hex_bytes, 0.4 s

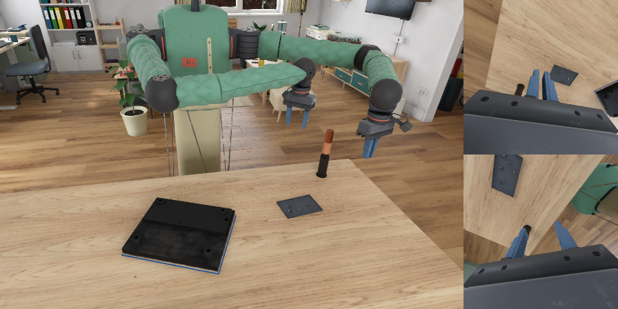R 258 490 1066, -1 100 -1, -83 0 56, 55. L 457 498 847, 0 100 0, -90 0 -44, 8. Base. Camera 758, 1 51 86, 100 -1 0

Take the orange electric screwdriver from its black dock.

8098097FC8008008007FC7FD80C7FA800800800EAD800BB37FF
